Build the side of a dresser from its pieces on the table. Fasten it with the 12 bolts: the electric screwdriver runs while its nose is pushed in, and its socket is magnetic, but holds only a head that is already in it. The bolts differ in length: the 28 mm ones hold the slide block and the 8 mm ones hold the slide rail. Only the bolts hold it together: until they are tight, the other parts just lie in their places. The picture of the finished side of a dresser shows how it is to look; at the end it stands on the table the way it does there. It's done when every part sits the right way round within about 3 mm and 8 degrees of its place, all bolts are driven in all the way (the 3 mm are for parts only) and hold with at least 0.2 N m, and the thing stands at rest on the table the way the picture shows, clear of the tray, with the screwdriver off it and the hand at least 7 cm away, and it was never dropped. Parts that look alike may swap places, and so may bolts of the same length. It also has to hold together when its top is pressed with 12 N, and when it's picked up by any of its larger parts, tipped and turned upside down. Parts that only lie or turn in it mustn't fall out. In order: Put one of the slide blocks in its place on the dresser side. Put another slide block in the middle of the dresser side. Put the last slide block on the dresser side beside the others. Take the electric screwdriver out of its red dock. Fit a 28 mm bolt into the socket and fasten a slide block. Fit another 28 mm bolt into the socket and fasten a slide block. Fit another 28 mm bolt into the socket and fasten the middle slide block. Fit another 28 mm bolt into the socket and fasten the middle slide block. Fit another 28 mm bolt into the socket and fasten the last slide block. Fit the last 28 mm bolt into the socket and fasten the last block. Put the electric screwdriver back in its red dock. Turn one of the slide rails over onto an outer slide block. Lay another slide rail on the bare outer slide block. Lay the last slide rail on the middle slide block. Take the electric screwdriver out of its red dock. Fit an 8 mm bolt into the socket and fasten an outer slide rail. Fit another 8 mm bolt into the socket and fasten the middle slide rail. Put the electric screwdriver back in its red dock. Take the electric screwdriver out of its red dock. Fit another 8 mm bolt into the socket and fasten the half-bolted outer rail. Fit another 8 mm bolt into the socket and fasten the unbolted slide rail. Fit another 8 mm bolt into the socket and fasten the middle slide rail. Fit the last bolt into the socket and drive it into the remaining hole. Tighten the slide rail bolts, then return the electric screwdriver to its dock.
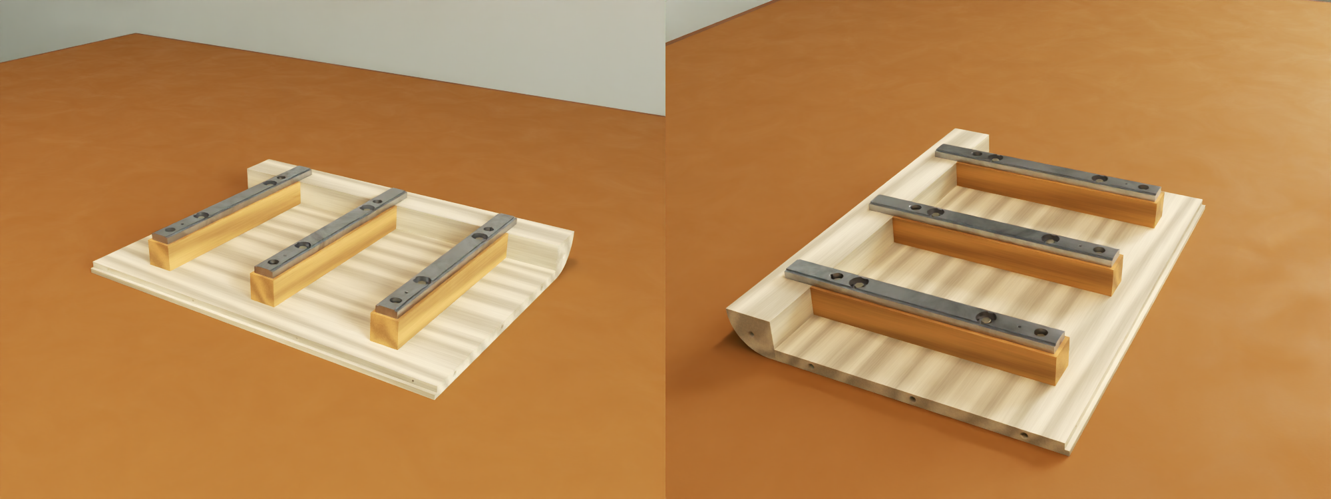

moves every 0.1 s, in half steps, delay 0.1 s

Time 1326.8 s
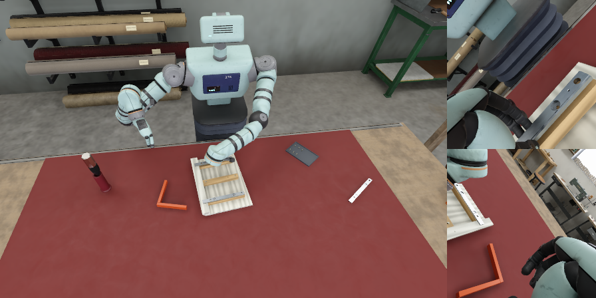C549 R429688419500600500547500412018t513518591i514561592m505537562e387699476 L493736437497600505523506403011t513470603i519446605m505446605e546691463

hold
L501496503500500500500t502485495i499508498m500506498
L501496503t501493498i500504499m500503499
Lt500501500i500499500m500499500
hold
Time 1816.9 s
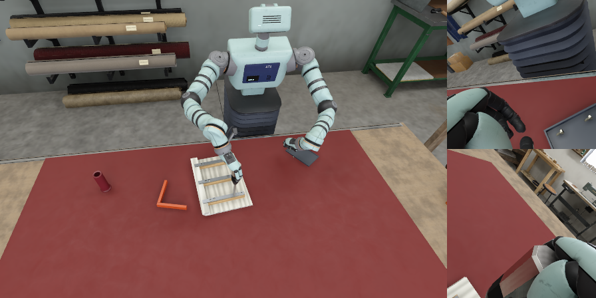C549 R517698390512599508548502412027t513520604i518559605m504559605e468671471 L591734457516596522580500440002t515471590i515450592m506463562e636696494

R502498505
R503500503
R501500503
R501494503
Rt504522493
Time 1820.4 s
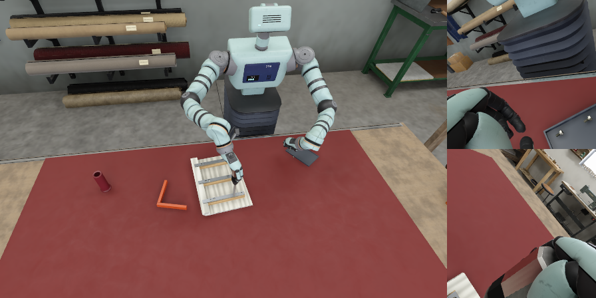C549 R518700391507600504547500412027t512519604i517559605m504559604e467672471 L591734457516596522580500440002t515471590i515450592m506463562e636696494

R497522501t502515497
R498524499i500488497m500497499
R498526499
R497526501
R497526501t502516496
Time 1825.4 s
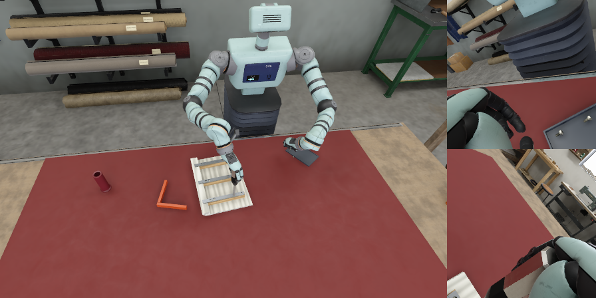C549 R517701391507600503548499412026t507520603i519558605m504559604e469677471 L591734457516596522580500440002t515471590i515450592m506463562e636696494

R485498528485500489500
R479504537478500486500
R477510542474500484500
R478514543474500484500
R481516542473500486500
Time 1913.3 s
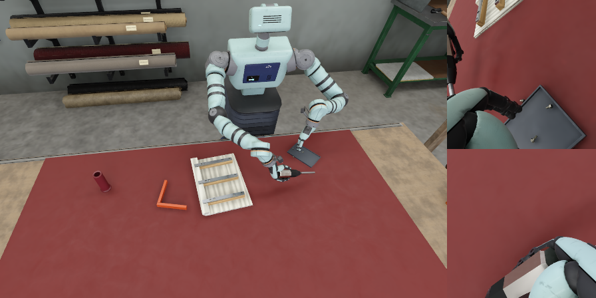C549 R579723410592533522478588458026t506521604i519559605m503559605e497691470 L610734467524596512561476576081t513511603i518412605m503410605e666707527

L529520504494504493500e499516526
L516516503496502494500
L505510502
L502504501
hold
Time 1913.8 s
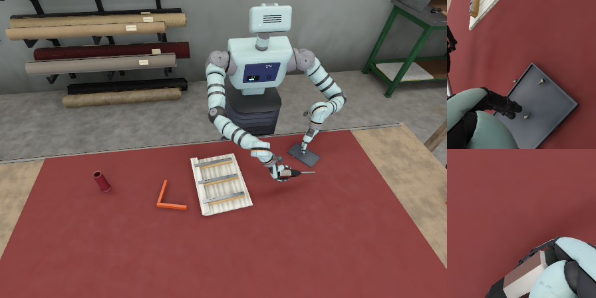C549 R579723410592533522478588458026t506521604i519559605m503559605e497691471 L617739467529596507561476575081t513511603i518412605m503410605e667710533

hold
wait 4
L498496504
L500498504
L503500503
L505500504
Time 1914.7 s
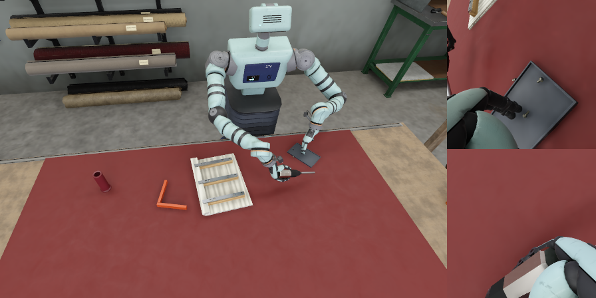C549 R579723410592533522478588458026t506521604i519559605m503559605e497691470 L617740467529595507561476575081t513511603i518412605m503410605e667711534

L506498507
L506496507
L504496506
L503498508
L503498508
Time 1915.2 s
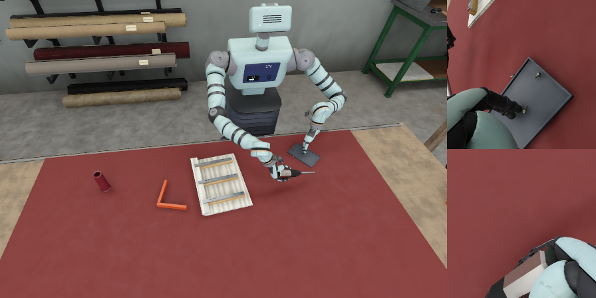C549 R579723410592533522478588458026t506521604i519559605m503559605e497691470 L619740468529595507561476575081t513511603i518412605m503410605e668710535

Rm501493497 L504496506
L504496506
Rt505520494 L503498508
L500496509
Rm500494498 L500496509
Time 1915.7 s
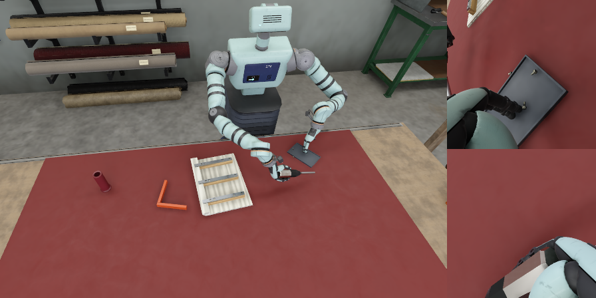C549 R579723410592533522478588458026t506521604i519559605m504559604e497691470 L620741470529595507561476575081t513511603i518412605m503410605e669710537

L500496509
L499496508
L499496508
L499494506
L497490501
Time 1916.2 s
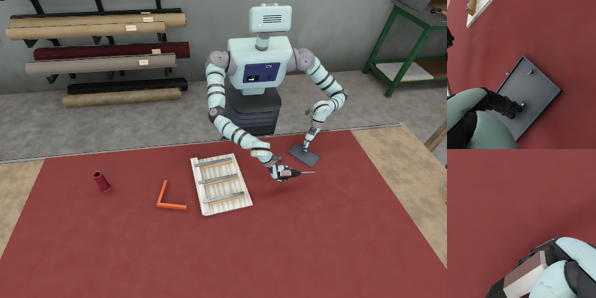C549 R579723410592533522478588458026t506521604i519559605m503559604e497691470 L621740472529595507561476575081t513511603i518412605m503410605e670710539

L493484492501502503500
L489482482504504506500
L482482468506506507500
L476484456507506508500
L469490453506506507500e466504443
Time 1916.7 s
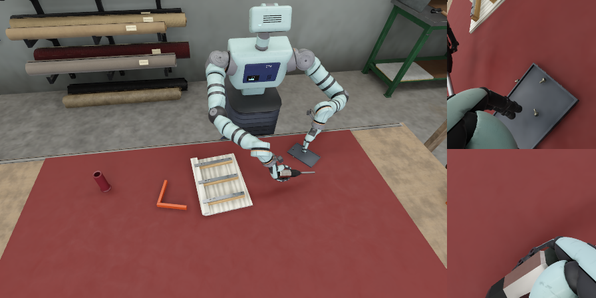C549 R579723410592533522478588458026t506521604i519559605m503559604e497691471 L617737466525596510565476572081t513511603i518412605m503410605e669708533

L464498458505504504500
L467504465
Rt506520494 L477510479
L485510489497500501500
L494506495
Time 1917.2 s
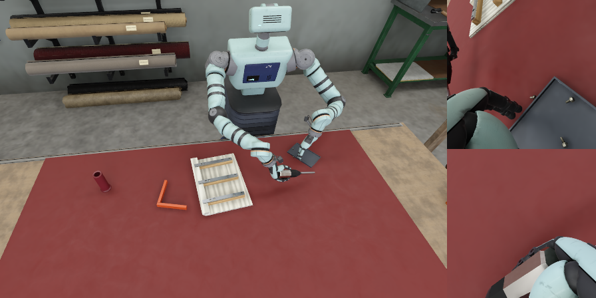C549 R579723410592533522478588458026t506521604i519559605m503559604e497691470 L610739457522597513567475570081t513511603i518412605m503410605e661709522

L500504500
L499500502
hold
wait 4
L499498502
L500500504
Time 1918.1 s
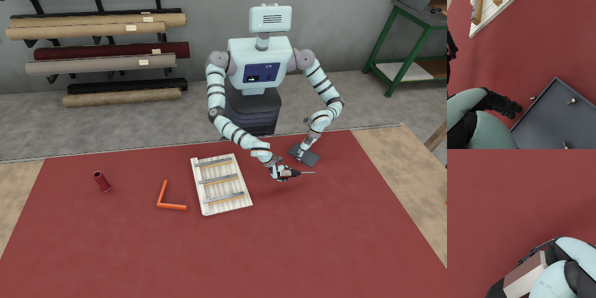C549 R579723410592533522478588458026t506521604i519559605m503559604e497691470 L610740456522597512567476570081t513511603i518412605m503410605e660710522

L500502504
L500500504
L500498504
L502498505
L502498505
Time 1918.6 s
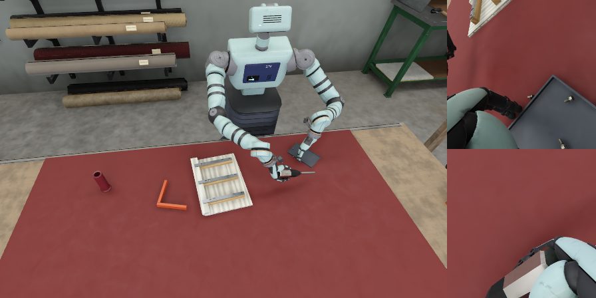C549 R579723410592533522478588458026t506521604i519559605m503559604e497691470 L610741456522597512567476570081t513511603i518412605m503410605e660711523

L501496507
L503496508
L505496509
L507496510
L508496510m500503501
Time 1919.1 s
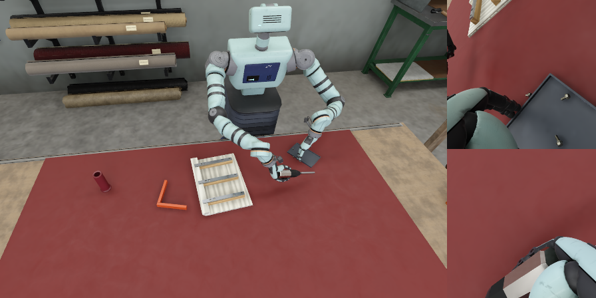C549 R578723409592533522478588458026t506521604i519559605m503559604e497691470 L611741458522597512567476570081t513511603i518409603m503408605e661711524

L510498511i500503501
L510500511i500504501m501505501
L510502511m501506501
L508502510i501498499m501509501
L508502510m501512502
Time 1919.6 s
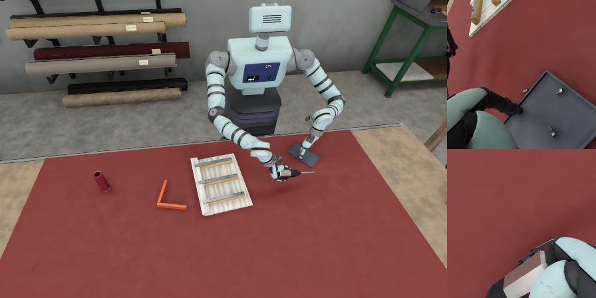C549 R578723410592533522478588458026t506521604i519559605m503559604e497691471 L613740459521597511567477570081t513510603i517416606m503403603e663710526

L508502510m501514503
L508502510m501517504
L505498509i500496499m500520504
L502492505m500522505e495502491
L497484507m501523504
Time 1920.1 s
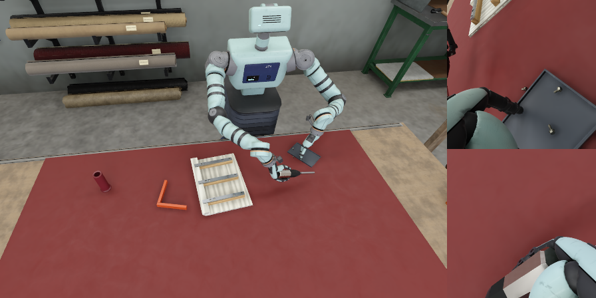C549 R578723409592533522478588458026t506521604i519559605m503559604e497691470 L614740460521597511567477570081t513510603i518414605m503402603e664710528

L490472513503504499500i500498499m501522502
L486462522501508498500m500507501
L481460527501508498500m500491499
L481464529500508500500m500488499
L486472522502508501500m500491499
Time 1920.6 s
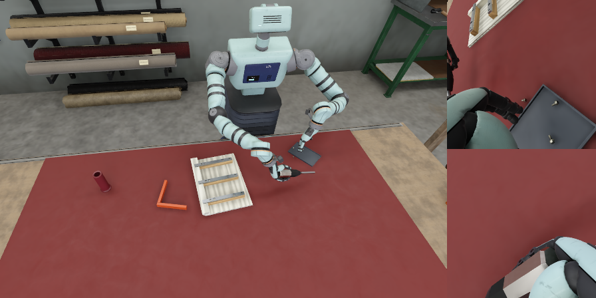C549 R579723410592533522478588458026t506521604i519559605m503559604e497691470 L611733465523597510571476567081t513510603i518414605m504417606e666707525

L493482515502506501500
L497490507
hold
hold
L498498504
hold
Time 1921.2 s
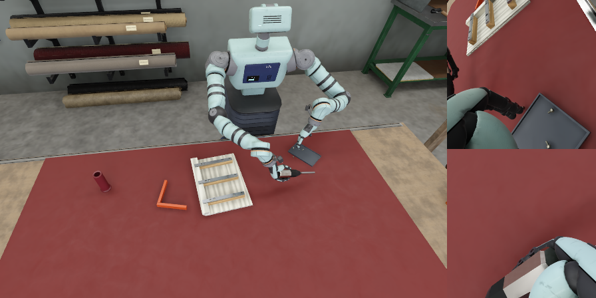C549 R579723410592533522478588458026t506521604i519559605m503559604e497691470 L609730467523597510573476564081t513510603i518414605m504411606e667704525

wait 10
Rt507520494
hold
Rt506520494
hold
hold
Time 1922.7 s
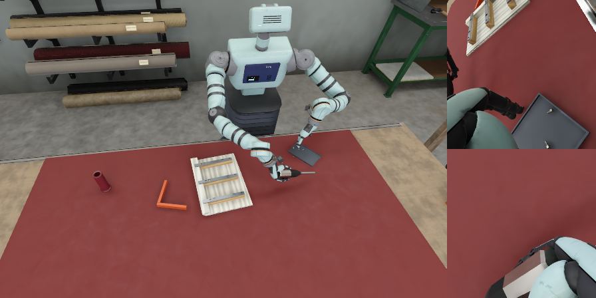C549 R579723410592533522478588458026t507521604i519559605m503559604e497691470 L609730467523597510573476564081t513510603i518414605m504411606e667704525

hold
hold
hold
hold
hold
hold
Rt505520494
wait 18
Lm500501500
Li498496499m499516498
Li496497499m500541485
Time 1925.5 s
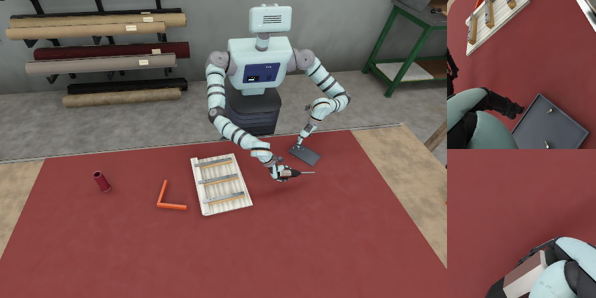C549 R579723410592533522478588458026t507521604i519559605m503559604e497691470 L609730467523597510573476564081t513510603i518414605m504412606e667704525

Li496497499m501546469
Li497499499m502534464
Lm501514474
hold
Lm500502494
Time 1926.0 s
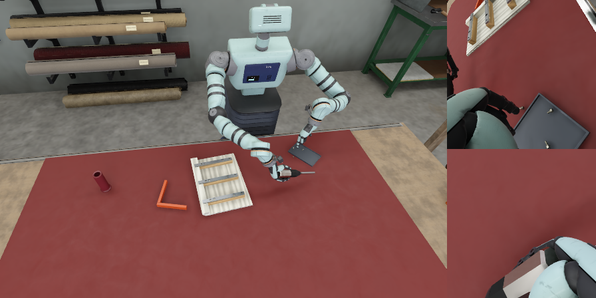C549 R579723410592533522478588458026t507521604i519559605m503559604e497691470 L610730467523597510573476564061t513510603i513411604m505463568e667704525

Lm500500496
hold
Rt505520494
Li500502501
R491490505 L497492501t500494501i499511498
R481484509500504500500 L498488499499502502500t500491500i499517490
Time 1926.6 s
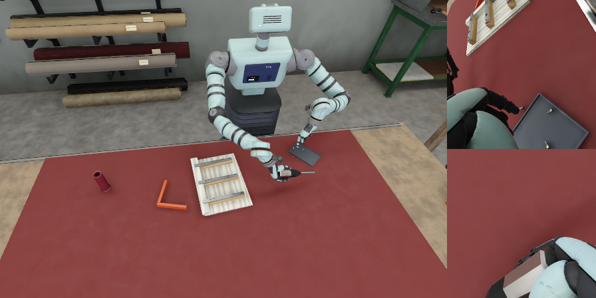C549 R579723410592533522478588458026t506521604i519559605m503559604e497691470 L609730467523597510573476564061t513510603i513411604m505463563e667704525

R460474511500508500500 L496486498501504507500t500489495i500515487
R441462515500510500500 L494486499502504510500t500487488i501510489
R427458522500510500500 L493490497503506512500t500489488i501510496
R420460526501512503500 L494494493504508515500t500489491i501511499
R416470526501514503500 L494496493505510518500t500489496i501512500e487516499
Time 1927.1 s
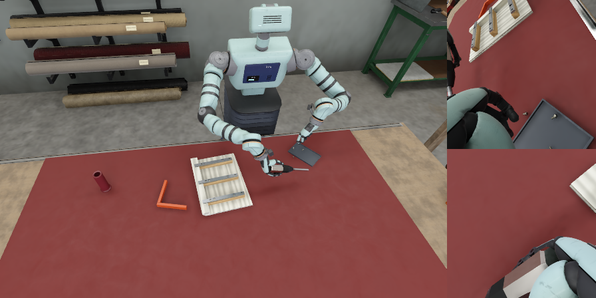C549 R567716413593534514474588459026t506521604i519559605m503559604e482691472 L608728466516598511577480561032t513493595i513433591m505463563e667704525

R412482524502514501500 L497496492505510518500t501490498i502512500
R409490522502514501500 L497496492506510516500t502490499i501505500
R407492522502514501500 L494496493506510516500t501492500i500505500
R408496524502516501500 L494498493506510516500t501494500i500503500
R412504526501516503500 L497500492506510516500t500495500i500501500
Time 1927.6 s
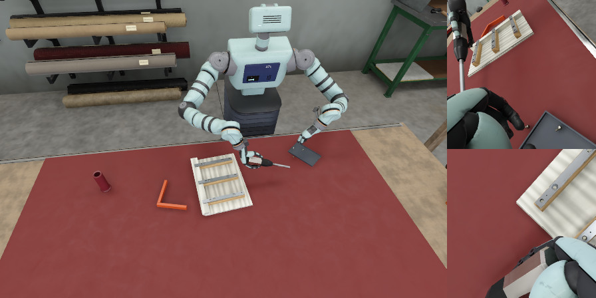C549 R543713418593536501467587464026t506521603i519559605m503559604e459690480 L607727464502599516585490552010t514478591i515447592m505463562e665707524

R414514525501514503500 L497500492506512516500t500502499i501504499m500500499
R417526524502512501500 L495502491507510514500t500500498i501506497m500500497
R429530521502512501500 L496510494506508511500t500498498i501507497
R444528517502510501500e470510537 L496520498504506506500m500500497
R464518512502506501500 L497520501501504503500t500496499m500500497
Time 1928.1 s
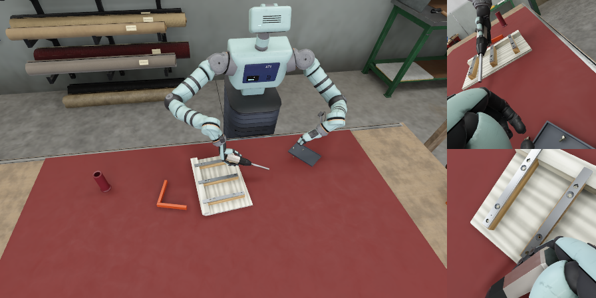C549 R519719424592537487460587470026t506521603i519559605m503559604e440690495 L605730461490597524590499543002t515474589i516454589m505463560e661709522

R482506510 L501516503
R495500506 L503510503t500499502i499494503m500500504
Li499494503
hold
hold
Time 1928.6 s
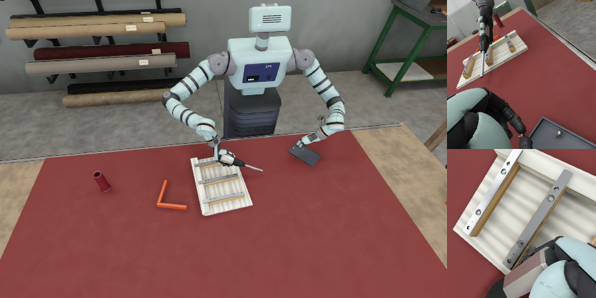C549 R515722426592538486460587472026t506521603i519559605m503559604e438690497 L605733462489596524591500542001t515471590i515451591m505464561e660711523

hold
hold
Rt506520494
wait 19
Rt507520494
hold
hold
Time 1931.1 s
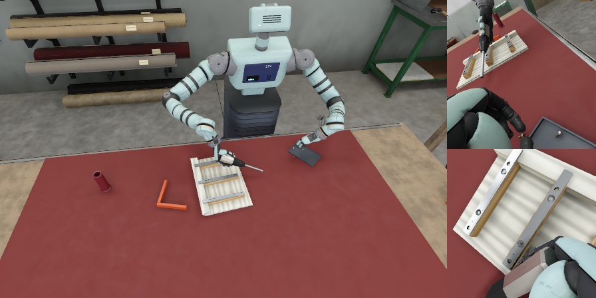C549 R515722426592538486460587472026t507521604i519559605m503559604e438690497 L605733462489596524591500542002t515472591i515450592m505463562e660711523

Rt506520494
hold
hold
hold
Rt505520494
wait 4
